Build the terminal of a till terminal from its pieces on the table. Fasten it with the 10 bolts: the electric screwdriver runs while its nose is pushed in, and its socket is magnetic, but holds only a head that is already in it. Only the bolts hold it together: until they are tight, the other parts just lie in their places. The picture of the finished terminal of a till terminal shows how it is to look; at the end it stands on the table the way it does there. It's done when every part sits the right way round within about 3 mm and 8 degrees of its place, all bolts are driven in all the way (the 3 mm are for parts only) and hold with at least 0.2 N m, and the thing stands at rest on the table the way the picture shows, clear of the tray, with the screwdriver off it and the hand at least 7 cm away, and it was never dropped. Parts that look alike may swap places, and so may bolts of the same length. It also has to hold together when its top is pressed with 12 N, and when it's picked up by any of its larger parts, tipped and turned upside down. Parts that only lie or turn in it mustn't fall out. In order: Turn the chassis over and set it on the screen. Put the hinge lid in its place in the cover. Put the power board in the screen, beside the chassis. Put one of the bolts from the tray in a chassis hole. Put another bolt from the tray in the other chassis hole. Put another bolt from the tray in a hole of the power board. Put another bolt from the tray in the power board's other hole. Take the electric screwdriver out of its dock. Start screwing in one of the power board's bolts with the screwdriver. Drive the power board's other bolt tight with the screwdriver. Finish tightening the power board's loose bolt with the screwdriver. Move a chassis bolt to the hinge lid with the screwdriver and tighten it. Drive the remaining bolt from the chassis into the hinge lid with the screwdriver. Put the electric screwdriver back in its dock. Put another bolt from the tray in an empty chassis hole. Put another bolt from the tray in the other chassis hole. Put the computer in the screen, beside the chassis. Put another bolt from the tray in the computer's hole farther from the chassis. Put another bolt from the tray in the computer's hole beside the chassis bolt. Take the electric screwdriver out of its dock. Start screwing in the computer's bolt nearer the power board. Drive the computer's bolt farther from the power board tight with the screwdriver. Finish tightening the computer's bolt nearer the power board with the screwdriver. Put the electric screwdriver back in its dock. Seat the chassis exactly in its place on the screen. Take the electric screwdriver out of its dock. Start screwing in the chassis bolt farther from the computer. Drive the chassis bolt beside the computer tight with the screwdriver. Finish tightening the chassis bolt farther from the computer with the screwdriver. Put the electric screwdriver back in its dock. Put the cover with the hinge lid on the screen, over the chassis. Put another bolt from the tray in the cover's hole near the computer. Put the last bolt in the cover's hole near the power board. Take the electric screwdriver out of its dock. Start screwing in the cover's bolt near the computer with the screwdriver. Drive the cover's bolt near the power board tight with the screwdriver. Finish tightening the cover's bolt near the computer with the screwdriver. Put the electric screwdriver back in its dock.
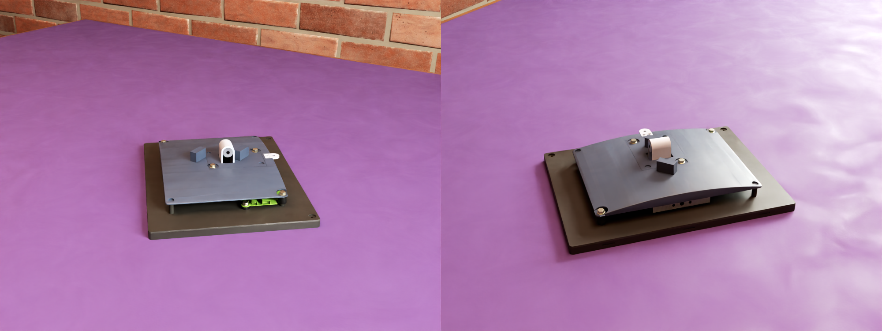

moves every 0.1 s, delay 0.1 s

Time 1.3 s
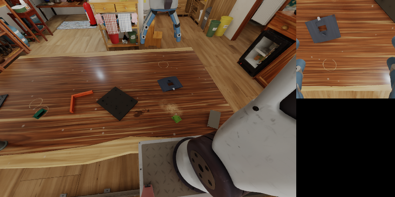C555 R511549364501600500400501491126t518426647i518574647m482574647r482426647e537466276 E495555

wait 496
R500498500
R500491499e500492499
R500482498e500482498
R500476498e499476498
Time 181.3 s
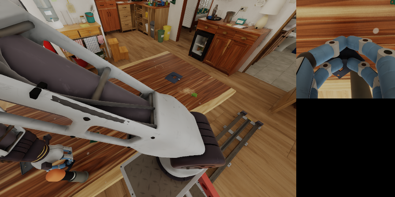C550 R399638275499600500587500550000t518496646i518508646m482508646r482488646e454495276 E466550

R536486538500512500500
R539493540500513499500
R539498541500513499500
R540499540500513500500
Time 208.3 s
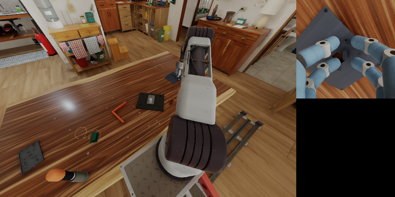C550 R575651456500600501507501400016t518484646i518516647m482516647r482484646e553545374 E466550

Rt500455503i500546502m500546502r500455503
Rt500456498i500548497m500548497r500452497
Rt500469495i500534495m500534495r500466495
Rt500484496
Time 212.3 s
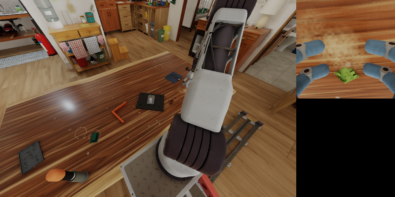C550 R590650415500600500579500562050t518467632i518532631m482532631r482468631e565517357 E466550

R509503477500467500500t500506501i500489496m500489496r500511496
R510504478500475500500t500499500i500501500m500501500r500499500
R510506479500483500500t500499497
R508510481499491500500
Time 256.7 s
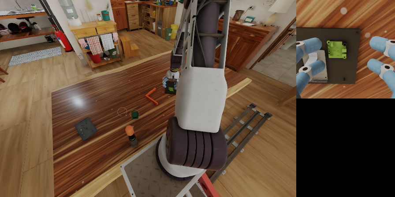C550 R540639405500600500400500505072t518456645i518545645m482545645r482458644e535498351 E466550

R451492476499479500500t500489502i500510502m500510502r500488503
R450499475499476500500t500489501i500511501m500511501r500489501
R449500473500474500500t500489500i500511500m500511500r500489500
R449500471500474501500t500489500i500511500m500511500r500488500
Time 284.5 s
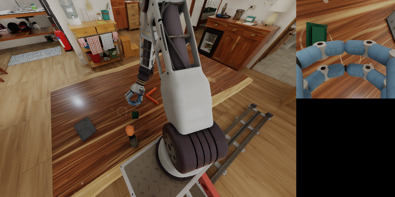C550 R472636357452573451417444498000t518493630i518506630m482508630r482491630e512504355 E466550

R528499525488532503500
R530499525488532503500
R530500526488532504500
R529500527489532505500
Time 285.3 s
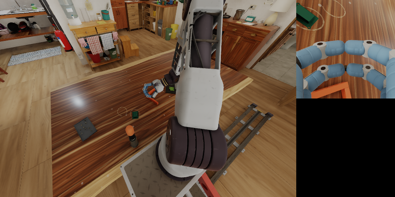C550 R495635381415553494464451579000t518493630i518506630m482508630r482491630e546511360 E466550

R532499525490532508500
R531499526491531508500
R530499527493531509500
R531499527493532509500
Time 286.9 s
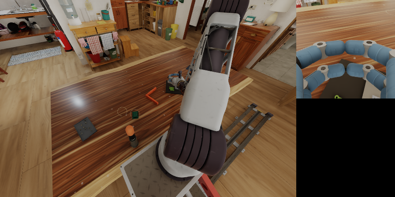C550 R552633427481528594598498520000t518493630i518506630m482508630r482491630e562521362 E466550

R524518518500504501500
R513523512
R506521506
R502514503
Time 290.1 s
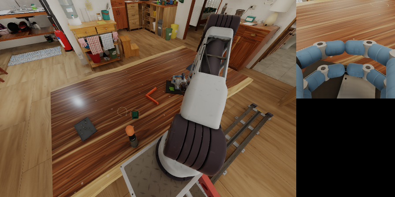C550 R563644435488527595599500513000t518493630i518506630m482508630r482491630e567533366 E466550

R500500501496501501500
R500499502494501501500
R500499502492501501500
R500500501493501501500
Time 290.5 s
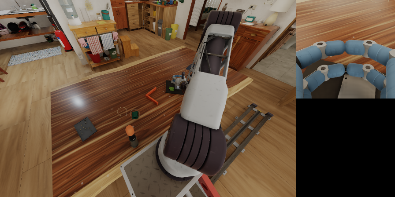C550 R563644436489533594599501512000t518493630i518506630m482508630r482491630e565531365 E466550

R500499501494501501500
hold
hold
hold
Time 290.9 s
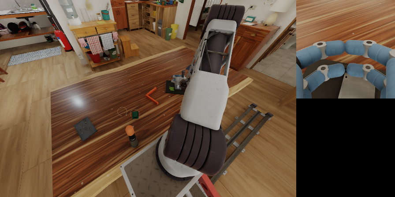C550 R563644436489539592599503510000t518493630i518506630m482508630r482491630e564526363 E466550

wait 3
R500502500
R500504501
R499507501
R499509500
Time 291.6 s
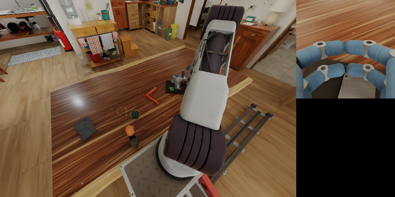C550 R563645436489539591599503510000t518493630i518506630m482508630r482491630e564528364 E466550

R500510500
R501509500
R500506500e499507499
R500504499
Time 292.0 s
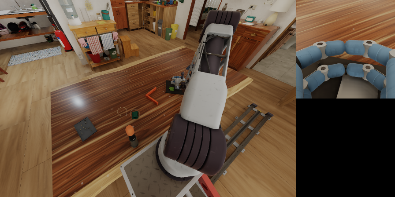C550 R563648436489539591599503511000t518493630i518506630m482508630r482491630e564531365 E466550

hold
hold
hold
R500500500
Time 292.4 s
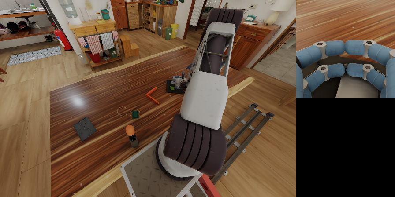C550 R564647435489539591599503511000t518493630i518506630m482508630r482491630e565529364 E466550

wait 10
R500500500500500501500
hold
R500499500500501501500
hold
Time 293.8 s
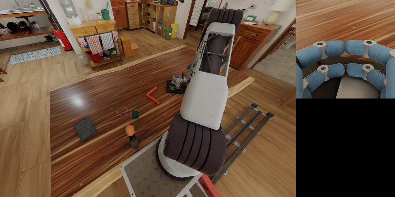C550 R564647435489539591599504511000t518493630i518506630m482508630r482491630e565529364 E466550

R500500500
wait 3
R500501500
R500502500
hold
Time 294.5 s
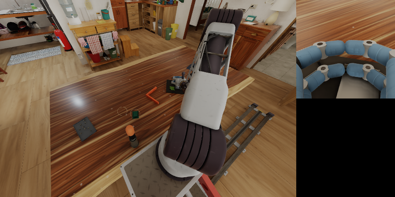C550 R564647435489539592599505510000t518493630i518506630m482508630r482491630e565529365 E466550

hold
R500500500
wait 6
R500501500
hold
hold
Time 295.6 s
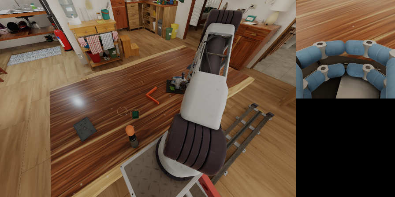C550 R564647435489539592599505510000t518493630i518506630m482508630r482491630e565530365 E466550

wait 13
R500500500501501501500
hold
R500500499
hold
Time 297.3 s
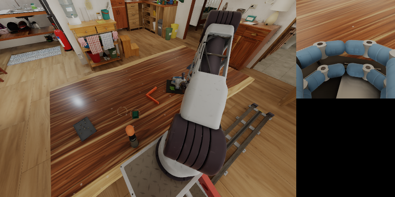C550 R564647435490538592599505509000t518493630i518506630m482508630r482491630e565530365 E466550

hold
hold
hold
R500500501
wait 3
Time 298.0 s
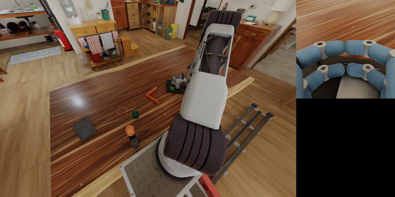C550 R564647435490538592599505509000t518493630i518506630m482508630r482491630e565530365 E466550

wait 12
R500501500
hold
hold
R500499500
hold
hold
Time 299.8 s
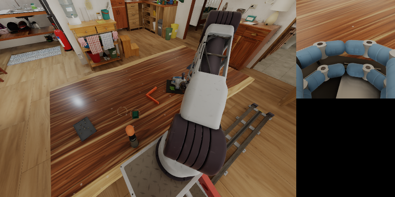C550 R564647435490538592599505509000t518493630i518506630m482508630r482491630e565530365 E466550

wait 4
R500501500
R500502500
R500502500
hold
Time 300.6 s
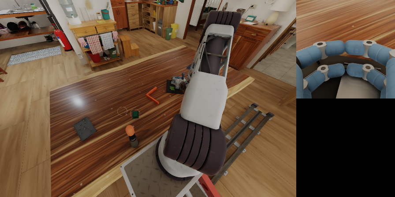C550 R564648435490538592599505509000t518493630i518506630m482508630r482491630e565531365 E466550

hold
hold
hold
hold
hold
hold
hold
hold
hold
R500501500
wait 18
R500501500
R500502500
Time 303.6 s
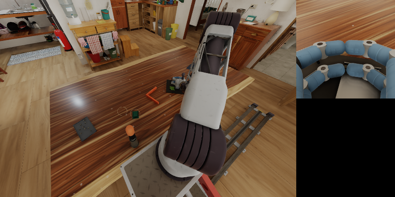C550 R564648435490538592599505509000t518493630i518506630m482508630r482491630e565531365 E466550

hold
hold
hold
hold
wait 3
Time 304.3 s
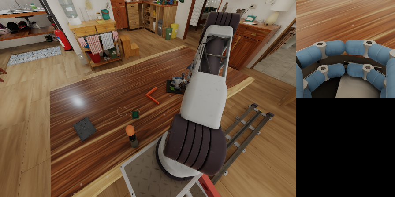C550 R564649435490538592599505509000t518493630i518506630m482508630r482491630e565532365 E466550

hold
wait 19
R500501500
hold
hold
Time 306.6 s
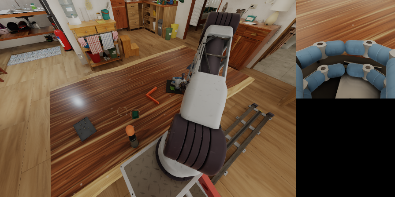C550 R564649435490538592599505509000t518493630i518506630m482508630r482491630e565532365 E466550

hold
hold
hold
hold
hold
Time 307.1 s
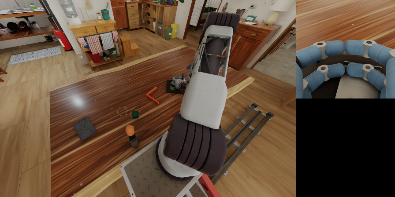C550 R564649435490538592599505509000t518493630i518506630m482508630r482491630e565532365 E466550

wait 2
Ri500499499
Rt500499500i500501500m500499499r500502499
Rt500498501i500503501m500501500r500501500
Rr500499500
Rt500497500i500504500m500503500r500498500
Rt500498500i500503500
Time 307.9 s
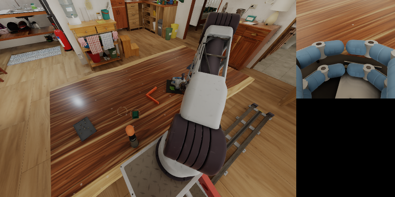C550 R564649435490538592599505509003t518490631i518509630m482510630r482490630e565532365 E466550

hold
hold
hold
hold
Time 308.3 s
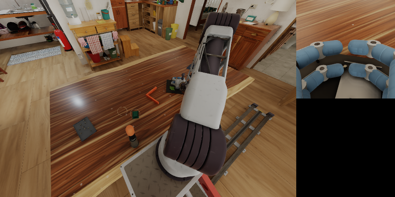C550 R564649435490538592599505509006t518489631i518511630m482512630r482489630e565532365 E466550

hold
hold
hold
hold
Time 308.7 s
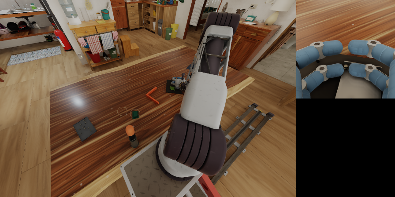C550 R564649435490538592599505509006t518489631i518511630m482512630r482489630e565532365 E466550

R500499500
R500497499
R501494499
R501491500
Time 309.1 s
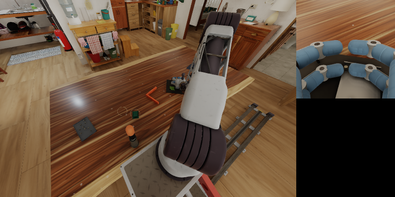C550 R564648435490538592599505509006t518489631i518511630m482512630r482489630e565531365 E466550

R500490500
R500491500
R500493500
R500495501
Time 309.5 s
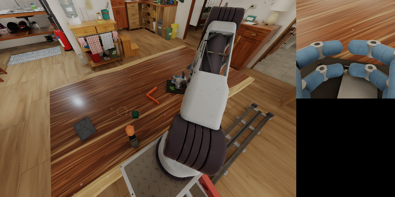C550 R564644435490538592599505509006t518489631i518511630m482512630r482489630e565528364 E466550

hold
hold
hold
hold
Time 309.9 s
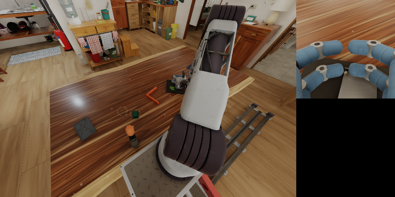C550 R564643435490538592599505509006t518489631i518511630m482512630r482489630e565527363 E466550

hold
hold
hold
hold
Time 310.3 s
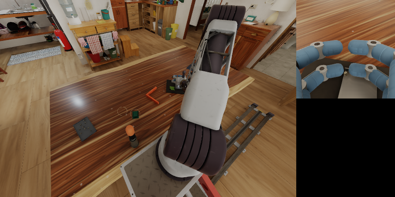C550 R564643435490538592599505509006t518489631i518511630m482512630r482489630e565527363 E466550

hold
hold
hold
hold
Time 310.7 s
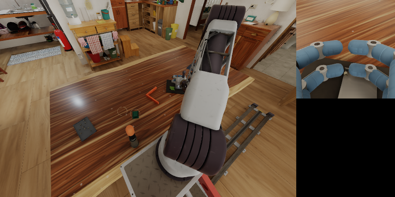C550 R564644435490538592599505509006t518489631i518511630m482512630r482489630e565527363 E466550

hold
hold
hold
hold
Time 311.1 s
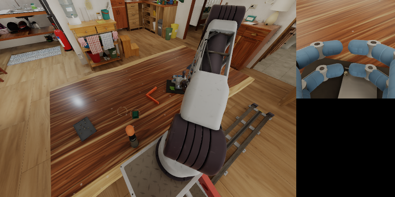C550 R564643435490538592599505509006t518489631i518511630m482512630r482489630e565527363 E466550

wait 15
R499498500
R499493499
R494488496t500499500r500499500
R481487488500498499500
R467488479500493498500
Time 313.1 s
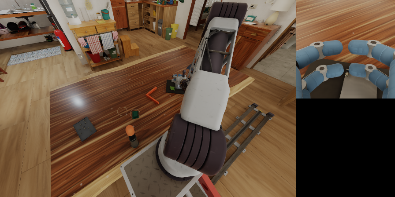C550 R563641434490538592599505509006t518489630i518511630m482512630r482489630e564524362 E466550

R459491473500486496500
R456494470501478494500
R453497468501468491500
R452498467502460488500
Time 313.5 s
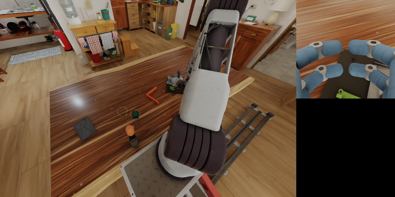C550 R544637422471539587595498532007t518488630i518511630m482512630r482488630e560518360 E466550

R453500465504456486500
R453502464505454486500
R453501464507453486500
R452500464508453487500
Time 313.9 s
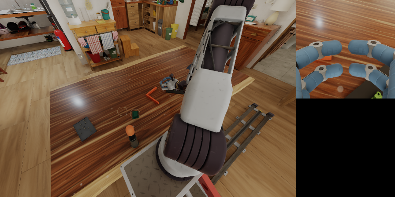C550 R526637409437543564564481575007t518488630i518511630m482512630r482488630e561516358 E466550

R454500464510453487500
R455500464511453488500
R456501464512453489500
R456501464513452489500
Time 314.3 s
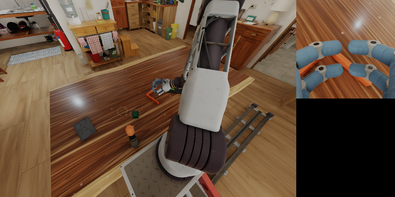C550 R504637391416553515492461592007t518488630i518511630m482512630r482488630e548512360 E466550

R457501465515452490500
R459501465515453492500
R460503466516453494500
R460504467516453494500
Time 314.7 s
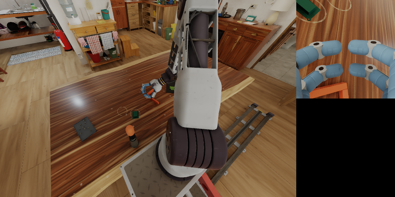C550 R486638375428565474434449555007t518488630i518511630m482512630r482488630e528508359 E466550

R459503466516453495500
R460501466516453497500
R460501468516453498500
R460501471516453499500
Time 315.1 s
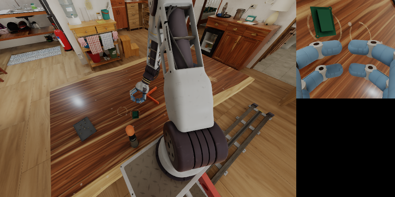C550 R473639362455576453415448497007t518488630i518511630m482512630r482488630e509505355 E466550

R461501473516453501500
R461501475516453501500
R460501477515453502500
R458502477515452503500
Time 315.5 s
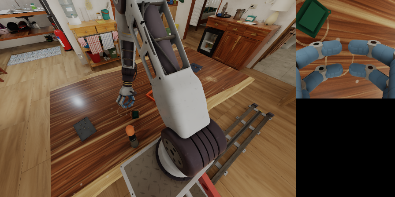C550 R455640349492589455446458427007t518488630i518511630m482512630r482488630e482501339 E466550

R457503476514452503500
R455501474514452503500
R453501474514452504500
R451501474513452505500
